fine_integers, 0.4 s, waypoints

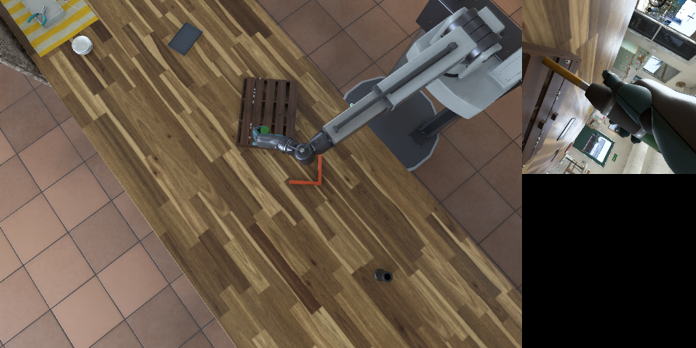R 742 -259 163, -32 -91 -27, 95 -30 -11, 0, tips 64 97 78, 21 44 88, 5 35 82, -11 34 77, -28 41 73. Base. Camera 1005 122 1434, -11 -17 -98, -79 61 -2
74183,-25945,16346,16346,13129,-13434,0,6371,9708,7822,2130,4384,8760,491,3451,8170,-1127,3422,7735,-2759,4127,7349,0,0,0

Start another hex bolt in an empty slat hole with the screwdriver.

74224,-25816,16528,16306,13048,-13518,0,6489,9550,7944,2134,4136,8174,496,3374,7393,-1137,3372,7185,-2737,4051,7162,-1,-2,0
